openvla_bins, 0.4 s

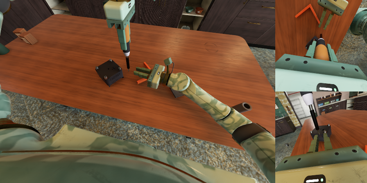R -1 -102 458, -91 -31 28, 41 -79 45, 18. L -44 -180 338, 0 49 87, -25 84 -48, 34. Base. Head 14 60. Camera 480, 0 -50 -87

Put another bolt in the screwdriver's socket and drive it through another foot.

115 127 129 126 132 126 32 67 137 126 128 128 128 1 128 128 128 128 128
